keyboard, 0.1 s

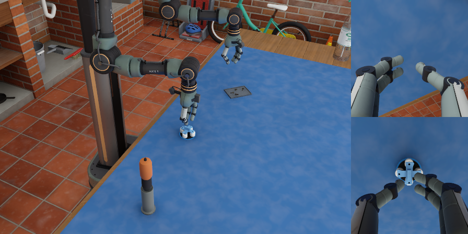R 59 844 1074, 1 100 4, 43 -4 90, 16, tips 0 -17 145, 12 16 147, -12 16 146. L 297 844 1569, 3 100 1, -90 3 -44, 21, tips 0 19 146, 12 -18 147, -12 -18 147. Base. Camera 924, 1 61 79, 100 -1 0

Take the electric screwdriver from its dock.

R> w1 L> w1 B 0 -2 -0.9
